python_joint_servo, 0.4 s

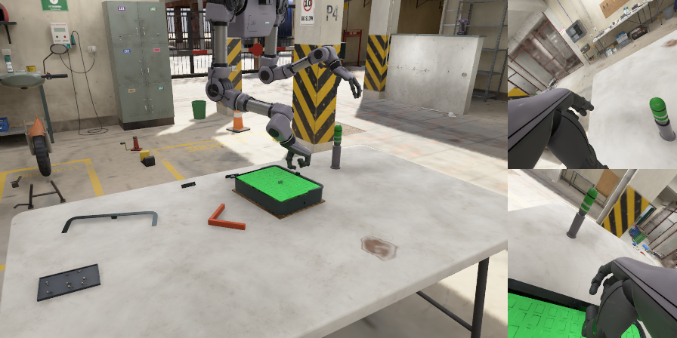R joints -8 3 89 36 -62 -60, 369 -202 91, -3 3 -100, 65 76 0, 8, tips 15 30 108, 22 63 110, 5 44 74, -11 40 66, -27 38 60. L joints -14 7 130 12 -74 -4, 400 270 319, 8 -2 -100, -98 17 -9, 96, tips 15 13 122, 26 -106 124, 5 -106 125, -16 -106 122, -40 -102 103. Torso joints 676. Base. Camera 914 -1501 641, -47 81 -37, 87 50 -1
right.servo_j([-0.135, 0.056, 1.560, 0.627, -1.079, -1.041])
right.gripper.move(0.008)
right.move_thumb(0.015, 0.030, 0.108)
right.move_index(0.022, 0.063, 0.110)
right.move_middle(0.005, 0.044, 0.074)
right.move_ring(-0.011, 0.040, 0.066)
right.move_little(-0.027, 0.038, 0.060)
left.servo_j([-0.247, 0.130, 2.273, 0.201, -1.292, -0.075])
left.gripper.move(0.096)
left.move_thumb(0.015, 0.013, 0.122)
left.move_index(0.026, -0.106, 0.124)
left.move_middle(0.005, -0.106, 0.125)
left.move_ring(-0.016, -0.106, 0.122)
left.move_little(-0.040, -0.102, 0.103)
torso.move(0.676)
base.move(0.000, 0.000, 0.000)

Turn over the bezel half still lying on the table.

right.servo_j([-0.138, 0.057, 1.578, 0.624, -1.092, -1.030])
left.move_little(-0.039, -0.102, 0.104)
